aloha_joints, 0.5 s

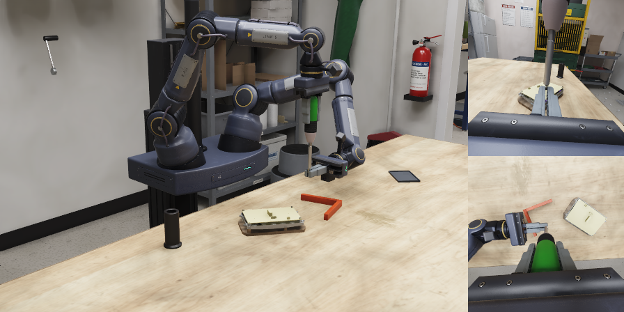R joints -32 38 -5 66 -15 85 29, 516 -33 284, 2 0 -100, 1 -100 0, 36. L joints 15 65 15 88 65 65 33, 515 -28 116, 0 -100 0, -100 0 0, 3. Torso joints 454. Base. Camera 1480 -1347 644, -67 69 -28, 72 70 0
[0.260, 1.130, 0.258, 1.529, 1.139, 1.137, 0.578, 0.02, -0.554, 0.668, -0.087, 1.146, -0.267, 1.478, 0.511, 0.32, 0.454, 0.000, 0.000, 0.000]

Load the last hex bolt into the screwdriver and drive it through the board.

[0.260, 1.130, 0.258, 1.529, 1.139, 1.137, 0.577, 0.05, -0.550, 0.669, -0.088, 1.173, -0.268, 1.450, 0.514, 0.27, 0.454, 0.000, 0.000, 0.000]
